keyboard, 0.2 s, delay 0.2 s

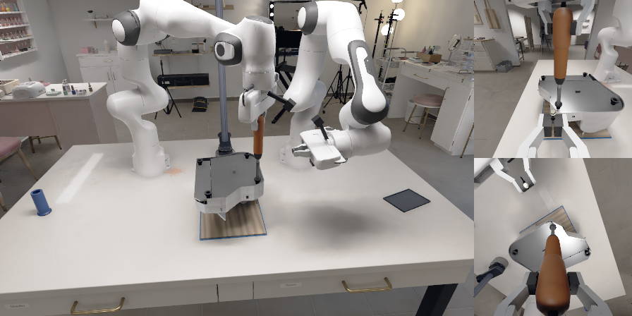R 58 315 814, 1 100 0, -44 0 -90, 35. L 179 409 806, -99 11 -7, -7 0 100, 2. Camera 695, -1 47 88, 100 2 0

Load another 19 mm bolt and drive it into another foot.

R> f3 x10 L> z2
